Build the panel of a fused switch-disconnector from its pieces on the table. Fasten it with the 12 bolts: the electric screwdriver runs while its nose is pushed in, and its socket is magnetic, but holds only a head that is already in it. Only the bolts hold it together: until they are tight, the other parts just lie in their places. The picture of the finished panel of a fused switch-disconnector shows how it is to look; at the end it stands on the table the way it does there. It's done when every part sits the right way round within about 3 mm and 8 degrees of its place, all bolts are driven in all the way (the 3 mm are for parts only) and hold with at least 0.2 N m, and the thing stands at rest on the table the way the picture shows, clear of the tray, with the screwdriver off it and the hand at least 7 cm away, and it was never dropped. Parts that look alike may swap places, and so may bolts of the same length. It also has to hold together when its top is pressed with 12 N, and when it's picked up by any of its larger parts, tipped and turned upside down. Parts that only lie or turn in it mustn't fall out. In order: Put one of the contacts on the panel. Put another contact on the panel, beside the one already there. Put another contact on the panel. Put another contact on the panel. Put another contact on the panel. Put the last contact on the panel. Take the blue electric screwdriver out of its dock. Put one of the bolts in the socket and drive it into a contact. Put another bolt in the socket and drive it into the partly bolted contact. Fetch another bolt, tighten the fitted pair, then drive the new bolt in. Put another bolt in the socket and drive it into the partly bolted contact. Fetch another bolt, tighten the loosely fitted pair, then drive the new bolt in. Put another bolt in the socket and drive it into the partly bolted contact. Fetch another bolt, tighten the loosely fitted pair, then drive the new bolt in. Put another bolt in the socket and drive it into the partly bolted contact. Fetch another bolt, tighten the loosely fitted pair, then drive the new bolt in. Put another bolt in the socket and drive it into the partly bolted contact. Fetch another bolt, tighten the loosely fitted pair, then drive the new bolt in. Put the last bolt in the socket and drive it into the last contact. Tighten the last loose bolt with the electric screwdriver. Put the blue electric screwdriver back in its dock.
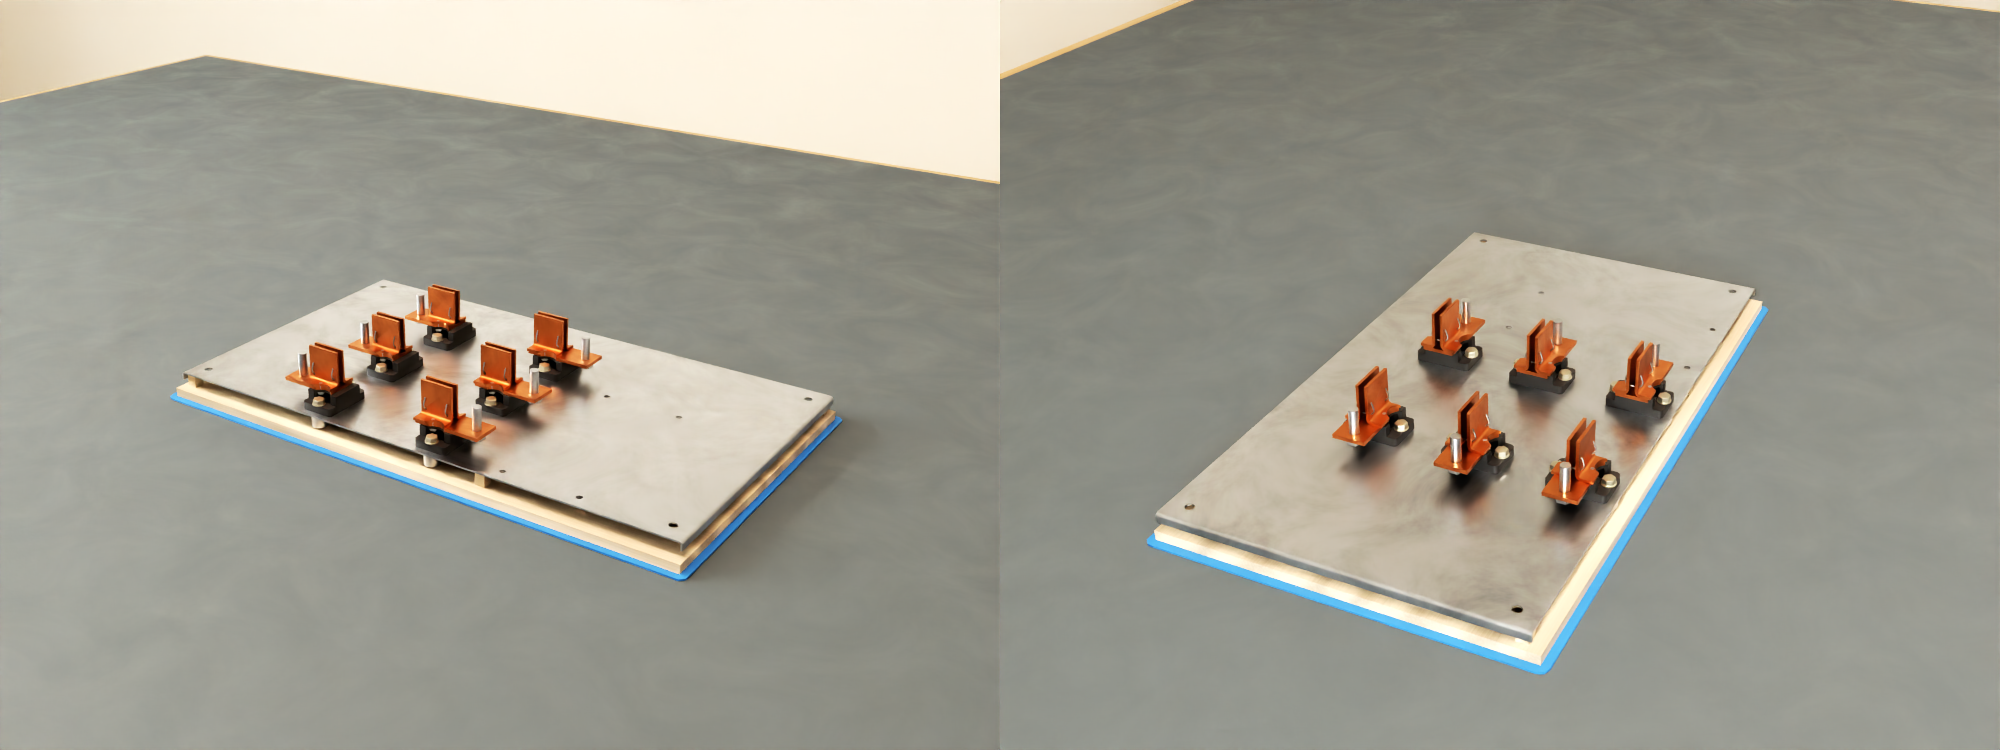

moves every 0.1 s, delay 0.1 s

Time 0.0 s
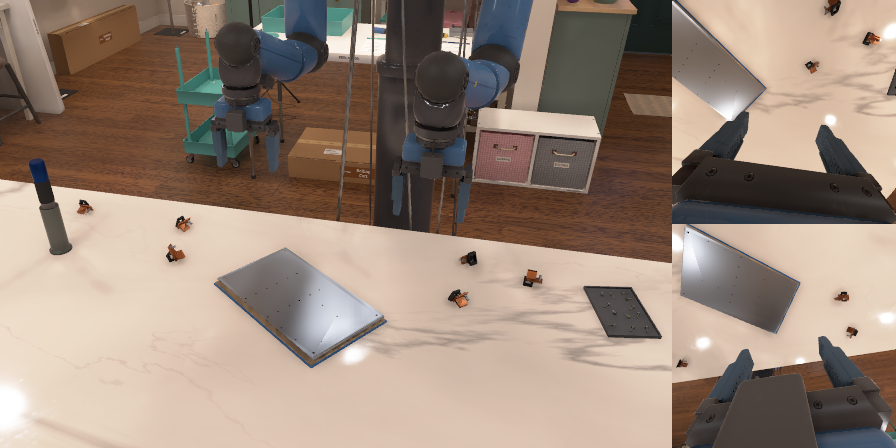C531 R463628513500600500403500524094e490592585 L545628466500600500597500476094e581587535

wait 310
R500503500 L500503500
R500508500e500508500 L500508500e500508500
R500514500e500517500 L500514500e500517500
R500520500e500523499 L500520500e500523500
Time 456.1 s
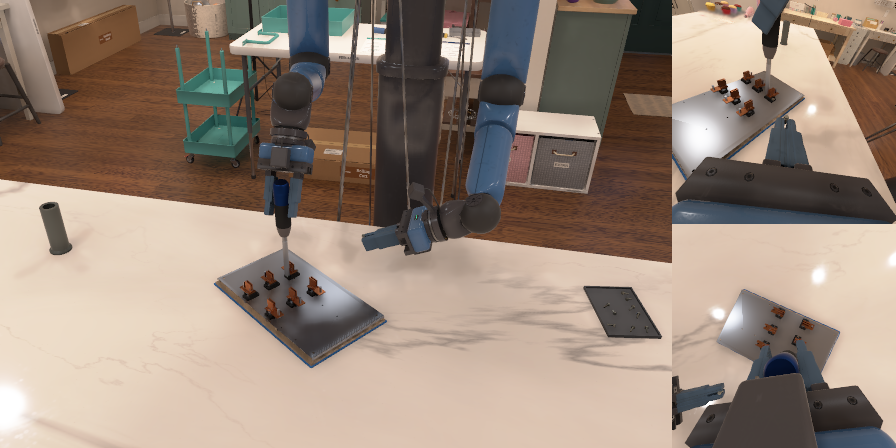C531 R480645495490587451403502524036e491605602 L520665501411541521523500597003e594607558

hold
hold
hold
hold
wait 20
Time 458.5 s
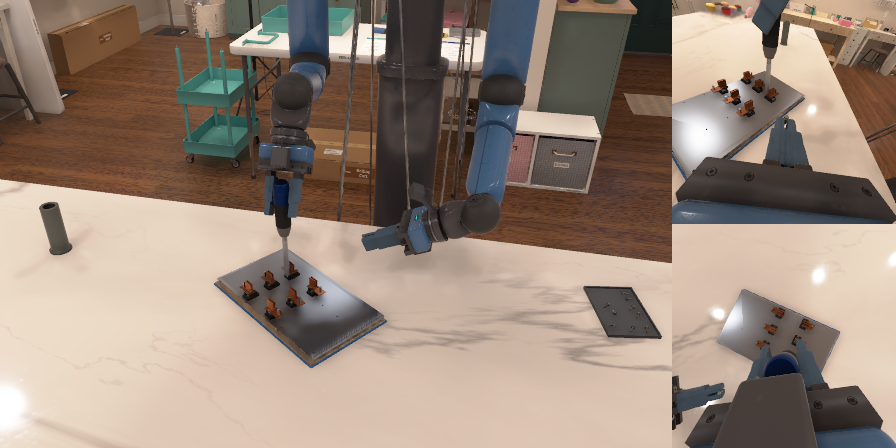C531 R480645495490587451403502524036e491605602 L520665501411541521523500597003e594607558

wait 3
R500501500
R500503500
R500505500
R500506501
R500506501
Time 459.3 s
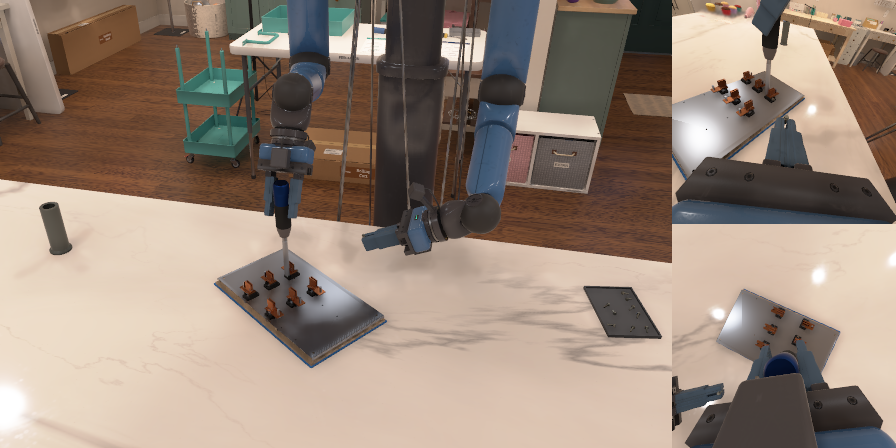C531 R480646495490587451403502524036e491605603 L520665501411541521523500597003e594607558

R500507500
R500507500
hold
hold
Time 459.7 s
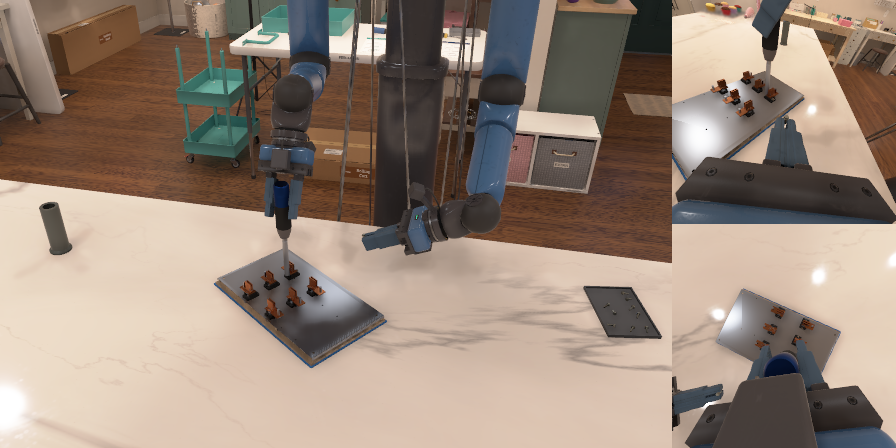C531 R480646495489586451403502524036e491605603 L520665501411541521523501597003e594607558

hold
hold
hold
hold
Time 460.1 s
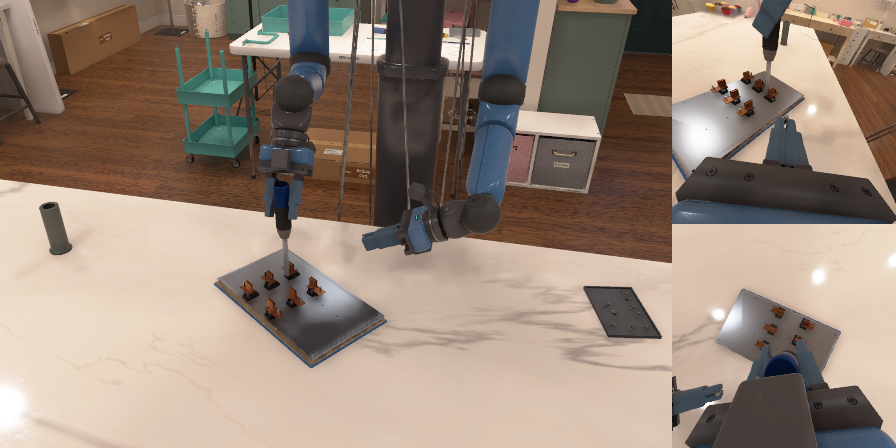C531 R480647495489586451403502524036e491605603 L520665501411541521523501597003e594607558

hold
hold
hold
hold
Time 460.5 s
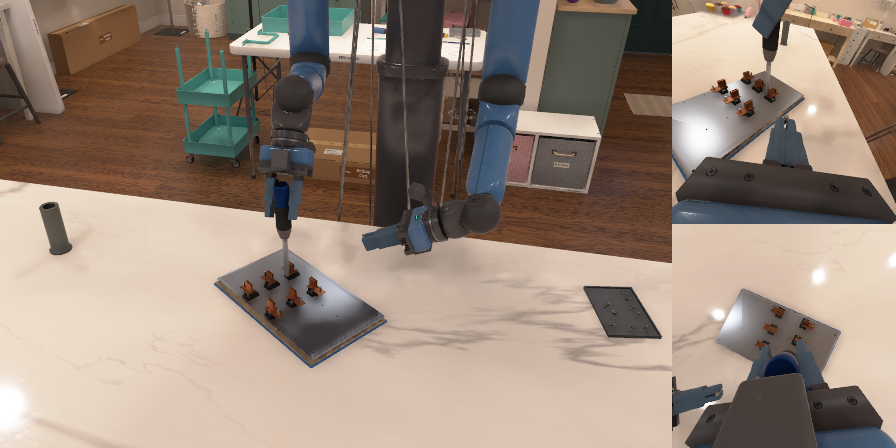C531 R480647495489586451403502524036e491605603 L520665501411541521523501597003e594607558

hold
hold
hold
hold
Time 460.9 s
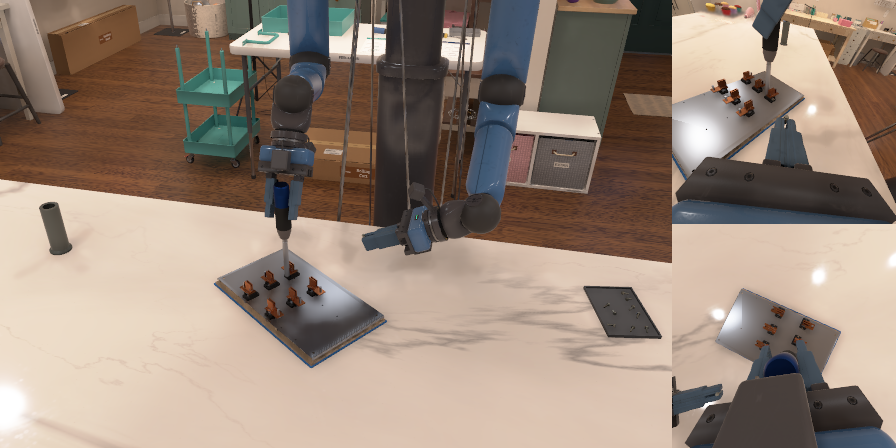C531 R480647495489586451403502524036e491605603 L520665501411541521523500597003e594607558

hold
hold
hold
hold
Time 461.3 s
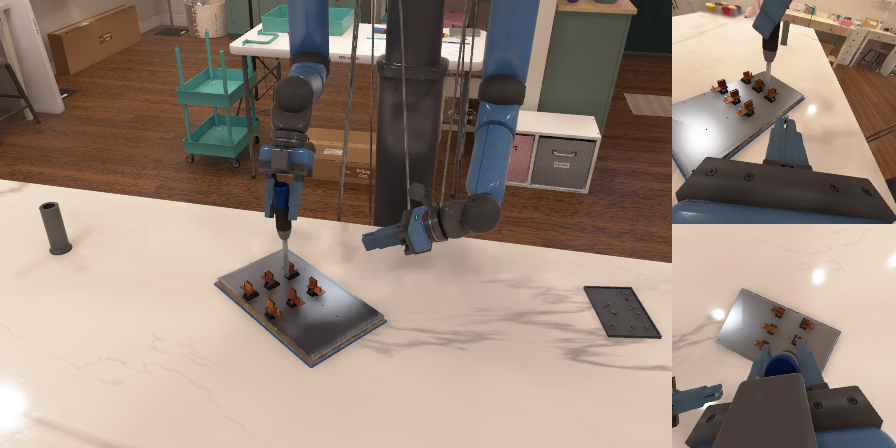C531 R480647495489586451403502524036e491605603 L520665501411541521523500597003e594607558

hold
hold
hold
hold
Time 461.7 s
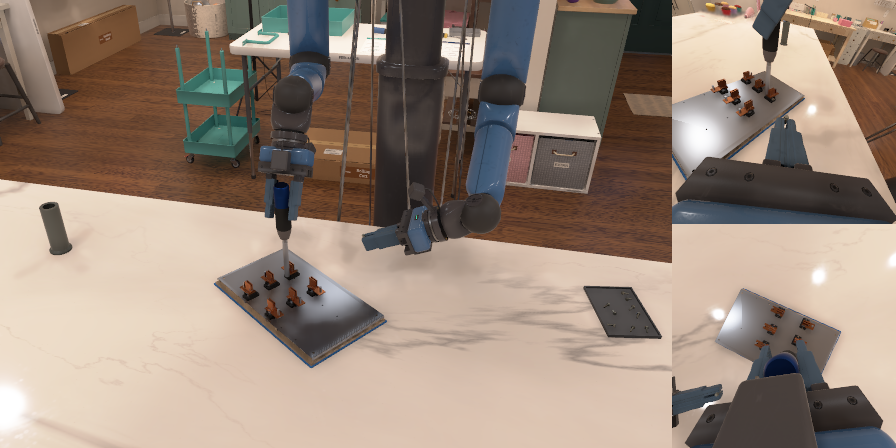C531 R480647495489586451403502524036e491605603 L520665501411541521523500597003e594607558

hold
hold
hold
hold
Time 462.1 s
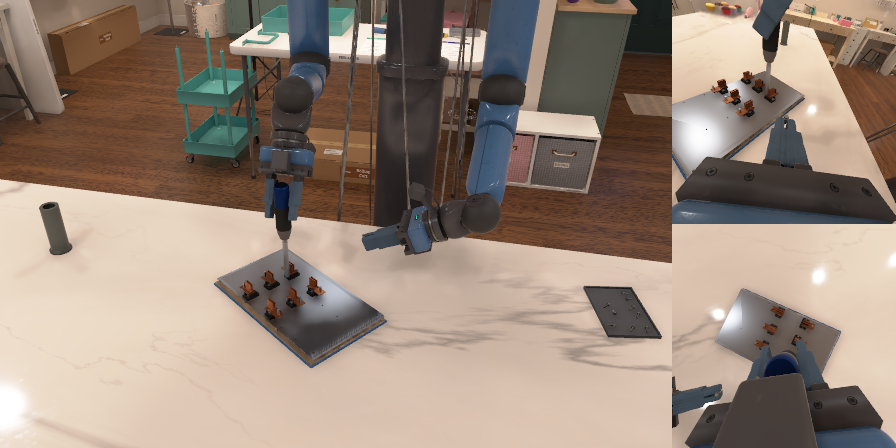C531 R480647495489586451403502524036e491605603 L520665501411541521523500597003e594607558

hold
hold
hold
hold
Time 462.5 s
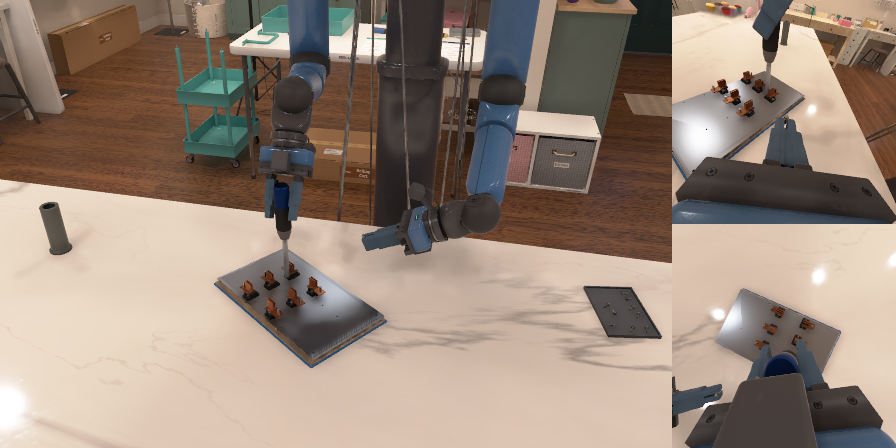C531 R480647495489586451403502524036e491605603 L520665501411541521523500597003e594607558

hold
hold
hold
hold
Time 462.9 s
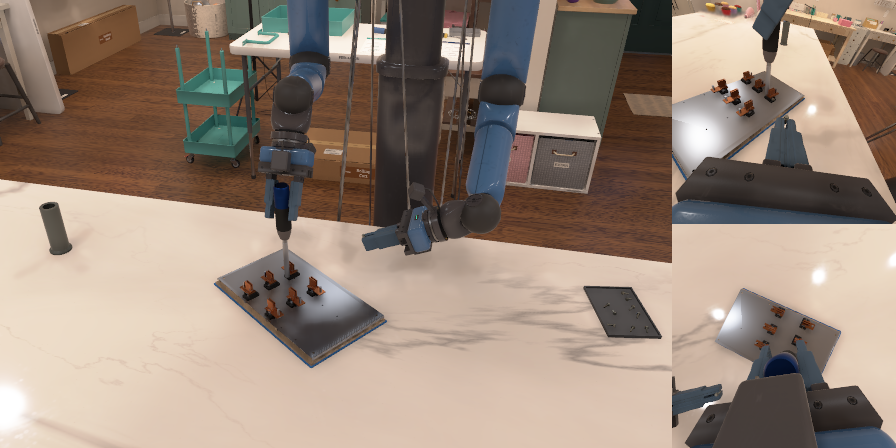C531 R480647495490586451403502523036e491605603 L520665501411541521523500597003e594607558

hold
hold
hold
hold
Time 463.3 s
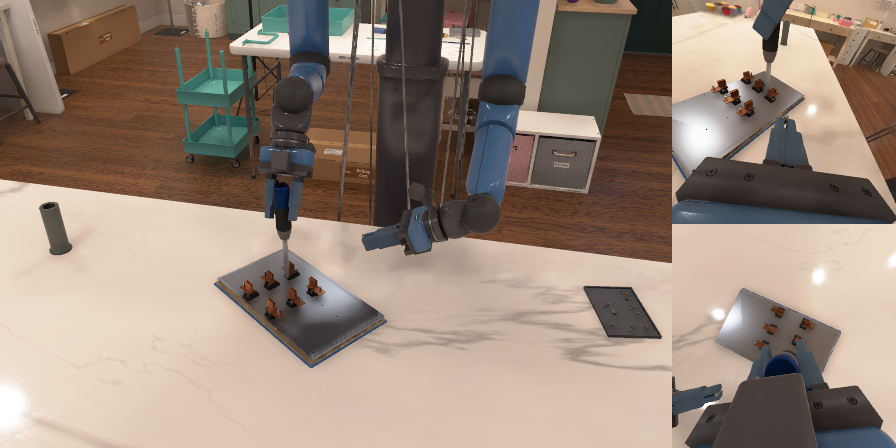C531 R480647495489586451403502524036e491605603 L520665501411541521523500597003e594607558

R499501500
R499500500
R499499500
R500499499
